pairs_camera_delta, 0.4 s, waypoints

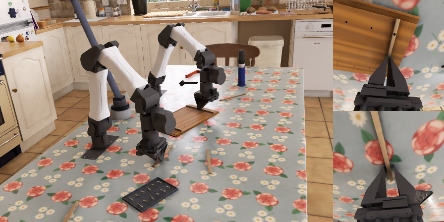R -27 170 1217, 8 92 38, 90 10 -42, 24. L 157 -16 1612, 6 92 38, 67 -32 67, 5. Camera 1389, -7 -92 -38

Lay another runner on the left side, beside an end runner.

R: position x=-1 y=+0 z=+0 rotation rx=+0.4 ry=+0.0 rz=+0.0 grip=-7 | L: grip=-3
